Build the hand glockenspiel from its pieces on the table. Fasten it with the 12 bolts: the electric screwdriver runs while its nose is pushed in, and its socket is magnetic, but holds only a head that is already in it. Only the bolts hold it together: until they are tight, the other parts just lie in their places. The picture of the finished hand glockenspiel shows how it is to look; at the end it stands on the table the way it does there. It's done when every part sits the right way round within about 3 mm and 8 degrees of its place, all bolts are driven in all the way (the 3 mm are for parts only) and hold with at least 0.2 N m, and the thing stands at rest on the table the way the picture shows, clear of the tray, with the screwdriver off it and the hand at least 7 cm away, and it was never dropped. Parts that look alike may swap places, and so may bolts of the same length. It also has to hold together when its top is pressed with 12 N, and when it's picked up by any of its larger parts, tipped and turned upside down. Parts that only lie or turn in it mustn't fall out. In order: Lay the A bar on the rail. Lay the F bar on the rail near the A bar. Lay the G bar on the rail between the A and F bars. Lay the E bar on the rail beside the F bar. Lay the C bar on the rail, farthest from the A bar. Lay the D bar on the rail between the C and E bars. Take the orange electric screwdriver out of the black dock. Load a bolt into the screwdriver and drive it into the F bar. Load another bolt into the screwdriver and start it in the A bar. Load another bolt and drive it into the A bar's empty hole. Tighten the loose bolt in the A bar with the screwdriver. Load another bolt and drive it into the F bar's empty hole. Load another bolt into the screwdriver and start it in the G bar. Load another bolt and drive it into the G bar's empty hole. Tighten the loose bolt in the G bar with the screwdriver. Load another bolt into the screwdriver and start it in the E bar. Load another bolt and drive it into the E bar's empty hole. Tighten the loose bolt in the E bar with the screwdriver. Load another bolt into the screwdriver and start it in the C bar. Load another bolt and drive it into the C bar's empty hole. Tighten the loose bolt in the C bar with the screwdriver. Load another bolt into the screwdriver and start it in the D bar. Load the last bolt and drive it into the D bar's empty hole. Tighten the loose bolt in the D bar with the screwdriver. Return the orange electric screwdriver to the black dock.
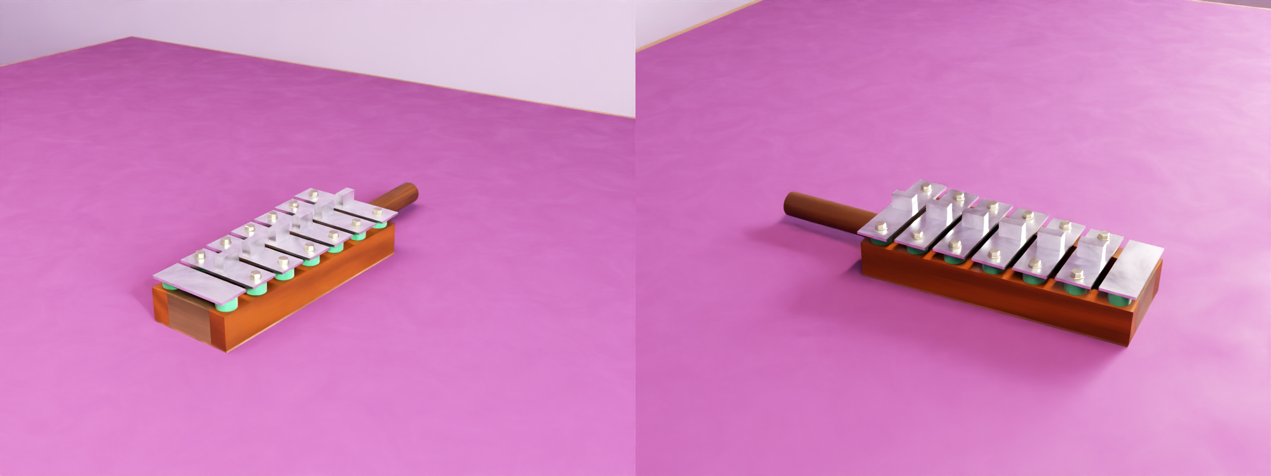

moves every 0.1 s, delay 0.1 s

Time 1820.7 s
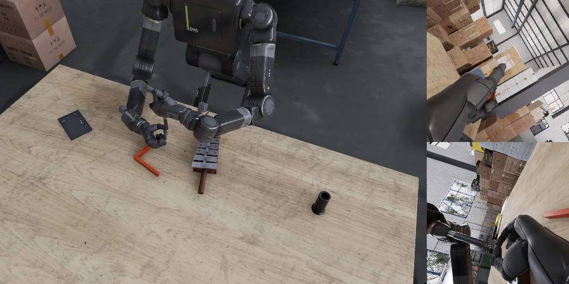C551 R462743457593464488493515401000t518539606i519550607m506545565r490542557l478541552e423750565 L457693468463474589591508540000t569406579i522467570m505471561r488472558l471450572e549736487

R492505503500500502500 L516499494499496499500
R493506504499499504500 L525502488499492499500e526502503
R498507504499498508500 L535507482498488499500
R505506503498498512500 L542512478497485499500
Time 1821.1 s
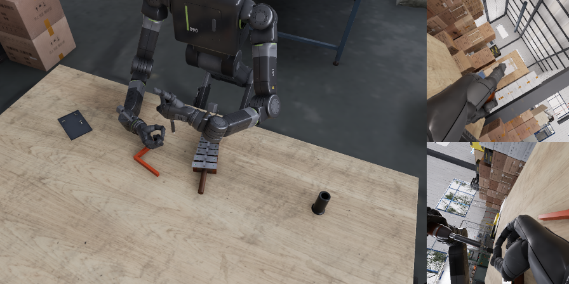C551 R460746459595469489493514401000t518539606i519550607m506545565r490542557l478541552e421750566 L466694463454476585587507549000t569406579i522467570m505471561r488472558l471450572e559737488

R512503503498497516500 L545518477497483499500
R516501504498496519500 L545523478497483499500
R518501505497496520500 L542527479497483499500
R519502505497496520500 L538530480497484499500e527506523
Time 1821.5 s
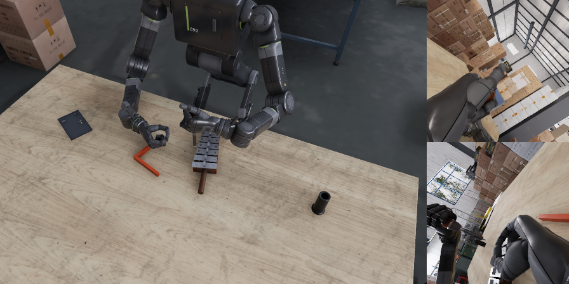C551 R467749460600497495496509400000t518539606i519550607m506545565r490542557l478541552e416747565 L485706451432480571570509570000t569406579i522467570m505471561r488472558l471450572e573740497

R519501505497496519500 L531529484497486499500
R519500505498496519500 L523527488498489499500
R520501504498497519500e480485491 L514521493499494500500
R520501504497497520500 L507516497499497500500
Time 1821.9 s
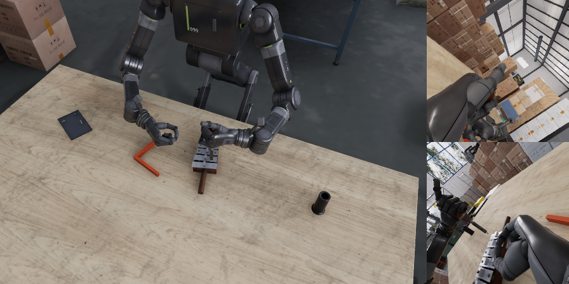C551 R474751462598520500498506400000t518539606i519550607m506545565r490542557l478541552e409743562 L493715446423482562561510579000t569406579i522467570m505471561r488472558l471450572e579742504

R520502503497496520500 L502510500
R520502502498496520500 L500505501
R520502501498496519500 L500501501
R522502501497496519500
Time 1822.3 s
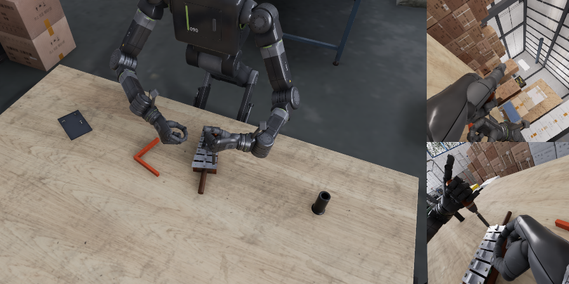C551 R482753462589546504503502400000t518539606i519550607m506545565r490542557l478541552e404737556 L494719446423482561560510579000t569406579i522467570m505471561r488472558l471450572e578743505

R523502502497496520500
R523502502498496520500
R522502501498496520500
R522503501497496519500
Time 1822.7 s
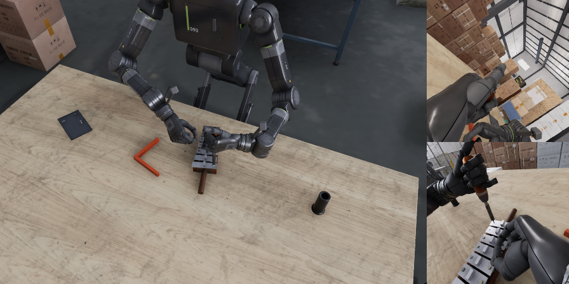C551 R492756463570571507509501400000t518539606i519550607m506545565r490542557l478541552e407734547 L494719446423482561560510579000t569406579i522467570m505471561r488472558l471450572e578743505

R521504501497497518500
R520506501498497517500
R516508499498497514500
R512509498498498510500
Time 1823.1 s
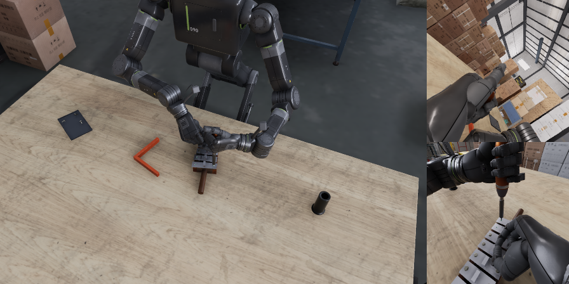C551 R499759462554584507513500401000t518539606i519550607m506545565r490542557l478541552e414732539 L494719446423482561560510579000t569406579i522467570m505471561r488472558l471450572e578743505

R508508499499499505500
R504505500
hold
R500500501
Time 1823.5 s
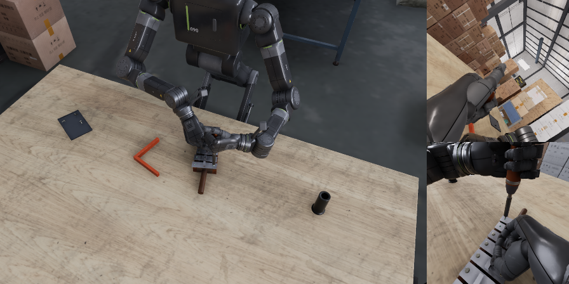C551 R501762461550586507514500401000t518539606i519550607m506545565r490542557l478541552e417733538 L494719446423482561560510579000t569406579i522467570m505471561r488472558l471450572e578743505

hold
hold
hold
hold
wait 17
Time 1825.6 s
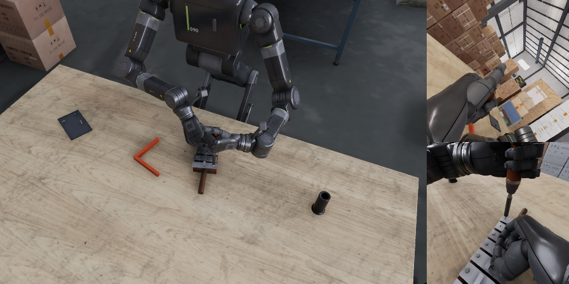C551 R501762461550586507514500401000t518539606i519550607m506545565r490542557l478541552e417733538 L494719446423482561560510579000t569406579i522467570m505471561r488472558l471450572e578743505

hold
hold
hold
hold
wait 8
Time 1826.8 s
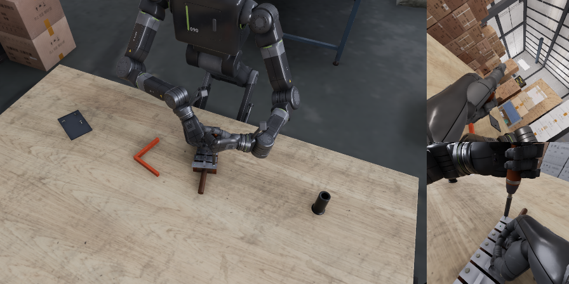C551 R501762461550586507514500401000t518539606i519550607m506545565r490542557l478541552e417733538 L494719446423482561560510579000t569406579i522467570m505471561r488472558l471450572e578743505

hold
hold
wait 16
L499499502
L498499503
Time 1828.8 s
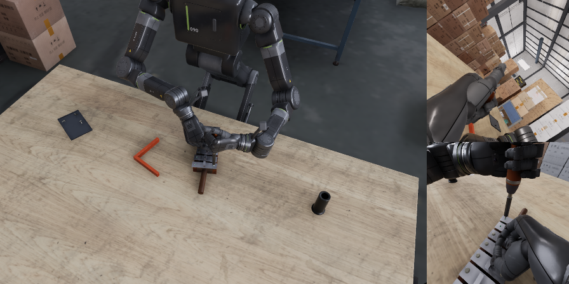C551 R501762461550586507514500401000t518539606i519550607m506545565r490542557l478541552e417733538 L494719446423482561560510579000t569406579i522467570m505471561r488472558l471450572e578743505

hold
L499500502
hold
L500501501
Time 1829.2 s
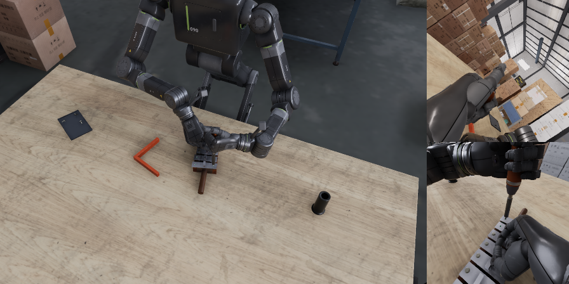C551 R501762461550586507514500401000t518539606i519550607m506545565r490542557l478541552e417733538 L494719446423482561560510579000t569406579i522467570m505471561r488472558l471450572e578743506

hold
L500500500
hold
L501499501
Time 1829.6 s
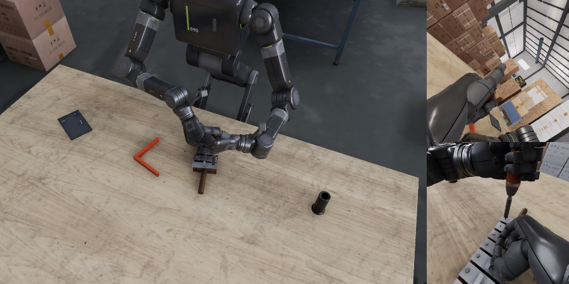C551 R501762461550586507514500401000t518539606i519550607m506545565r490542557l478541552e417733538 L494720446423482561560510579000t569406579i522467570m505471561r488472558l471450572e578743506

L501499503
hold
L499499503
L497498502
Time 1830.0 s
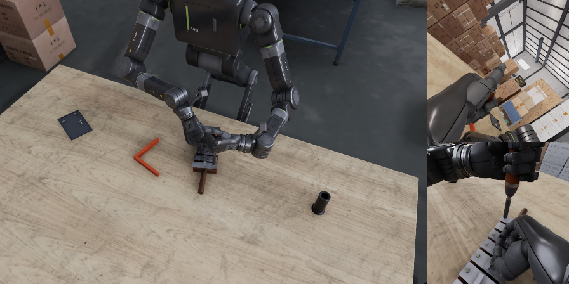C551 R501762461550586507514500401000t518539606i519550607m506545565r490542557l478541552e417733538 L494720446423482561560510579000t569406579i522467570m505471561r488472558l471450572e578743506

hold
L498498501
L499498500
L500498500
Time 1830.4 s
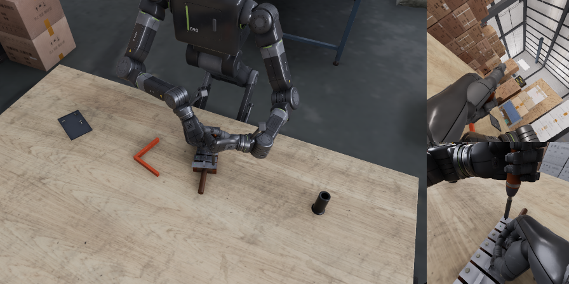C551 R501762461550586507514500401000t518539606i519550607m506545565r490542557l478541552e417733538 L493720446423482561560510579000t569406579i522467570m505471561r488472558l471450572e578743506

hold
L501499501
hold
L500499502
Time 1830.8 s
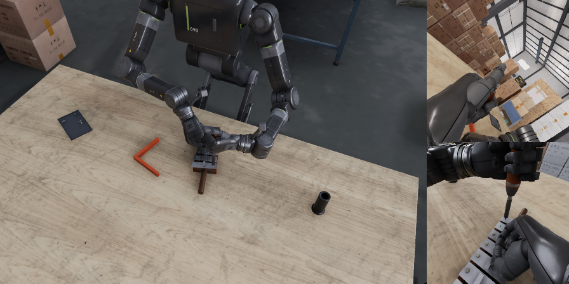C551 R501762461550586507514500401000t518539606i519550607m506545565r490542557l478541552e417733538 L494720446423482561560510579000t569406579i522467570m505471561r488472558l471450572e578743506

hold
hold
hold
hold
hold
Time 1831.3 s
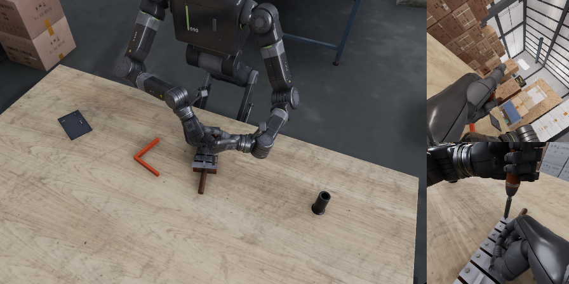C551 R501762461550586507514500401000t518539606i519550607m506545565r490542557l478541552e417733538 L494720446423482561560510579000t569406579i522467569m505471561r488472558l471450572e578743506

hold
hold
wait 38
L500499502
L501499502
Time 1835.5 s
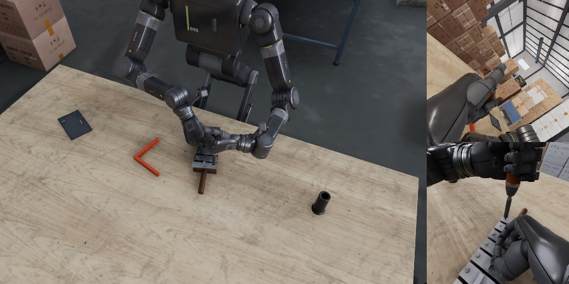C551 R501762461550586507514500401000t518539606i519550607m506545565r490542557l478541552e417733538 L494720446423482561560510579000t569406579i522467569m505471561r488472558l471450572e578743506

L501498502
L501498502
L501498502
L500500502
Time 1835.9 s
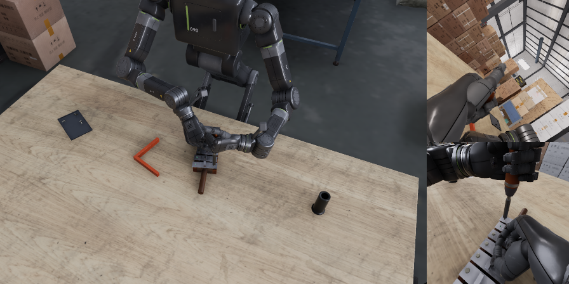C551 R501762461550586507514500401000t518539606i519550607m506545565r490542557l478541552e417733538 L494720447423482561560510579000t569406579i522467569m505471561r488472558l471450572e578743506

L499500501
L498500501
L498500501
L499501501
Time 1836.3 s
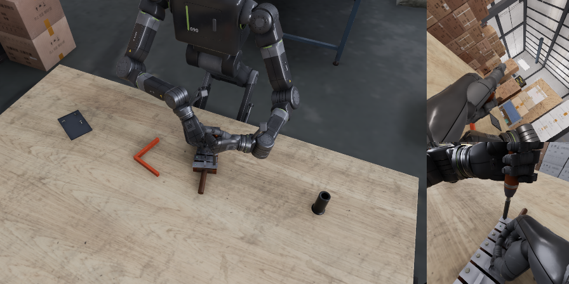C551 R501762461550586507514500401000t518539606i519550607m506545565r490542557l478541552e417733538 L494721447423482561560510579000t569406579i522467569m505471561r488472558l471450572e578744506

L500500501
L501500502
hold
L500499503
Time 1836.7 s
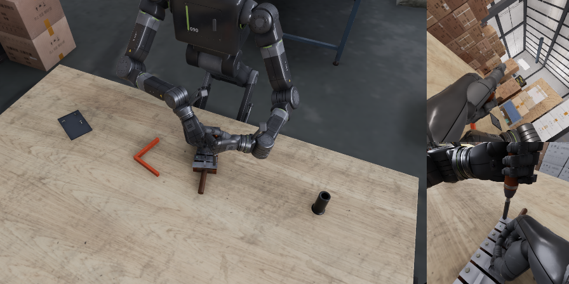C551 R501762462550586507514500401000t518539606i519550607m506545565r490542557l478541552e417733538 L495721447423482561560510579000t569406579i522467569m505471561r488472558l471450572e578744507

hold
L498500503
L498500502
L498500501
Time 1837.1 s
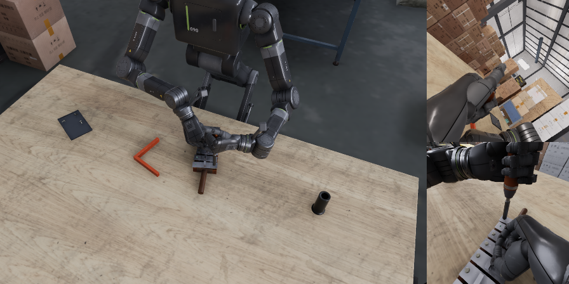C551 R501762462550586507514500401000t518539606i519550607m506545565r490542557l478541552e417733538 L494721447423483561560511579000t569406579i522467569m505471561r488472558l471450572e578744507

L499499500
hold
L500499500
hold
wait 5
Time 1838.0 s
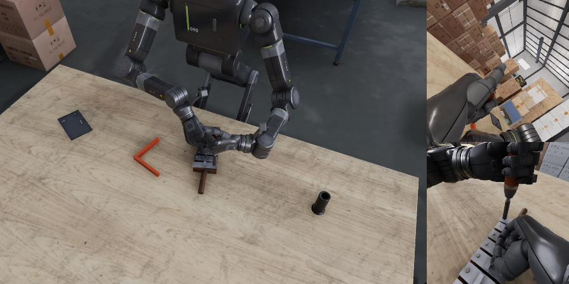C551 R501762461550586507514500401000t518539606i519550607m506545565r490542557l478541552e417733538 L494721447423482561560510579000t569406579i522467569m505471561r488472558l471450572e578744507

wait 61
R500500501 L500500501
R500501501 L500502501
R499502501 L500504501
R498503501 L500505501
R498504501 L500505501
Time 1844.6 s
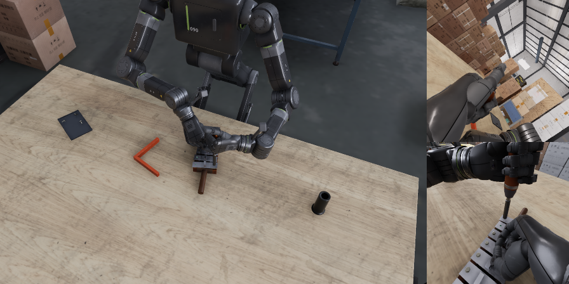C551 R501763462550586507514500401000t518539606i519550607m506545565r490542557l478541552e417733538 L494722447423482561560511579000t569406579i522467569m505471561r488472558l471450572e578744507

R499504501 L499505501
R499504500
R499503500500500501500
R499503500
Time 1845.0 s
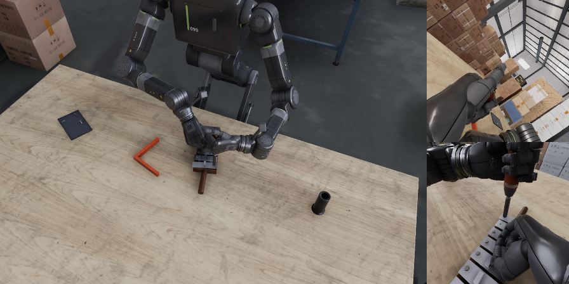C551 R501764462550586507514500401000t519539606i519550607m506545565r490542557l478541552e417733539 L494723447423483561560511579000t569406579i522467569m505471561r488472558l471450572e578744507

hold
R499503500
L499503499
L499501499
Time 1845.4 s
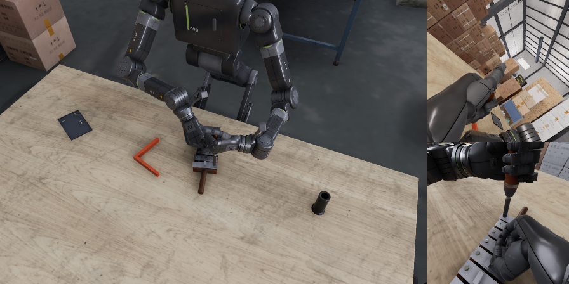C551 R501764462550586507514500401000t519539605i519550607m506545565r490542557l478541552e417733538 L494723447423483561560511579000t569406579i522467569m505471561r488472558l471450572e578744507

L500499499
L500498499
L500498499
hold
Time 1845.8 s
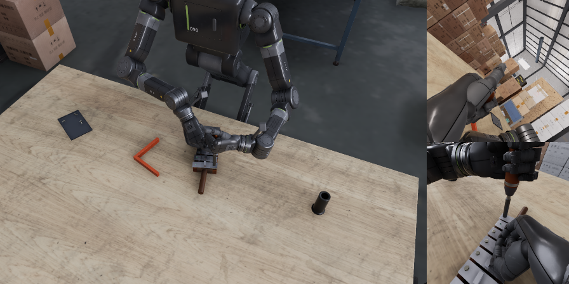C551 R501764462550586507514500401000t519539605i519550607m506545565r490542557l478541552e417733538 L494722447423483561560511579000t569406579i522467569m505471561r488472558l471450572e578744507

hold
hold
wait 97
L500498501
L500495501
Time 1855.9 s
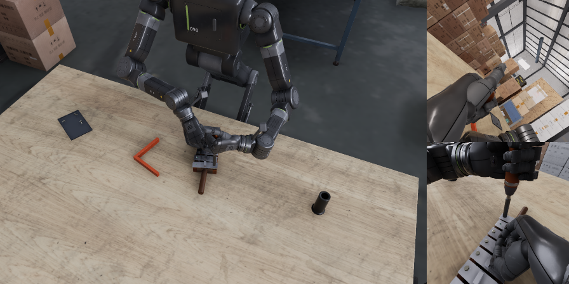C551 R501764462550586507514500401000t519539605i519550607m506545565r490542557l478541552e417733538 L494722447423482561560510579000t569406579i522467569m505471561r488472558l471450572e578744507

L500491500
L499486500
L499487501
L499491501
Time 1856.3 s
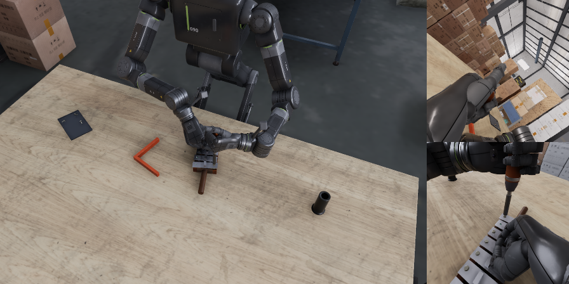C551 R501764462550586507514500401000t519539605i519550607m506545565r490542557l478541552e417733538 L495718447423482561560510579000t569406579i522467569m505471561r488472558l471450572e579743506

hold
hold
hold
hold
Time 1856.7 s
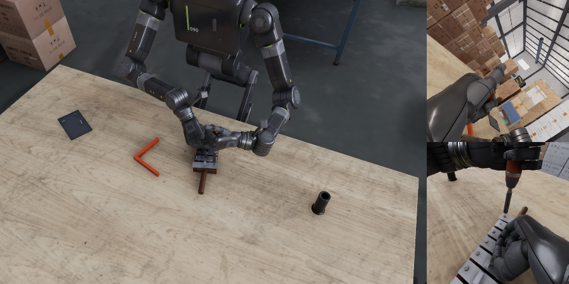C551 R501764462550586507514500401000t519539605i519550607m506545565r490542557l478541552e417733538 L494717447423482561560510579000t569406579i522467569m505471561r488472558l471450572e579743506

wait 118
R499501501
R499498501
R496493502500501500500
R490488503501504500500
R480486506502508501500i500499499m500499501r500500501
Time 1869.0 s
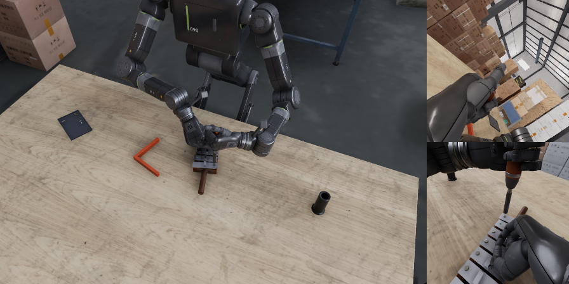C551 R500763462550586507513500401000t518539606i519550607m506545565r490542557l478541552e416733539 L495717447423482561560510579000t569406579i522467569m505471561r488472558l471450572e579743506

R468489508502512502500t500499500i500504500m500500502r500498503l501498502
R460493511503515503500t500495501i499509501m500499507r500499506l500499503
R454496513504518504500t500494501i499509501m500499505r500499504l500498506e478500519
R453497514505519504500m500500503r500500503
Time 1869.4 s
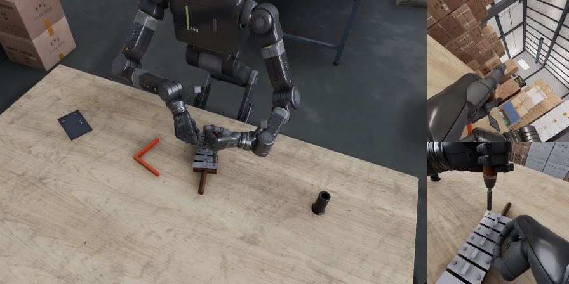C551 R486759465548588501495504400000t518537606i519556608m507544569r490540562l479540555e408733545 L494717447423482561560510579000t569406579i522467569m505471561r488472558l471450572e579743506

R451498512505520504500t499498500m500500502r500500502l500500504
R453499511505520504500m500500502r500500502
R454500512505520504500m500500502r500500502
R455499514504519504500m500500502r500500502
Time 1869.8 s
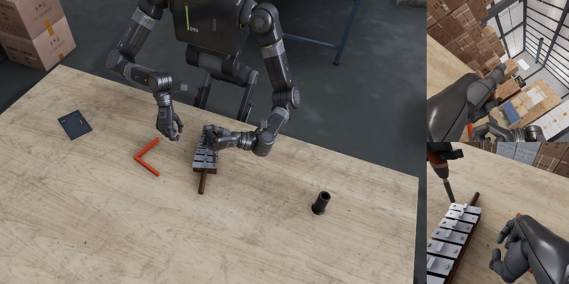C551 R467759469542590494467510406003t517534606i518560608m507543572r490540564l478539560e402734553 L494717447423482561560510579000t569406579i522467569m505471561r488472558l471450572e579743506

R453498516504520504500m500500502e483496517
R452499516505520504500
R452500515505519504500
R453501515505519504500
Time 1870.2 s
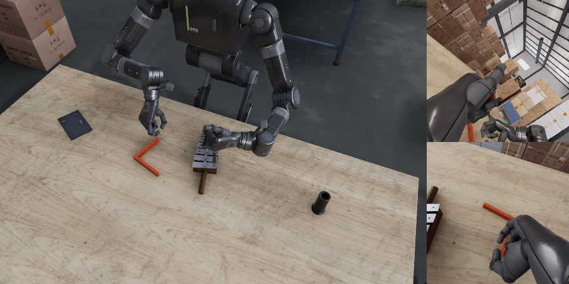C551 R447759475535593489442513420003t517533606i518560608m507543574r490540566l478539560e395732560 L494717447423482561560510579000t569406579i522467569m505471561r488472558l471450572e579743506

R453500514505520504500
R453499513504520504500e488493512
R452500511504520504500
R452500511505520504500
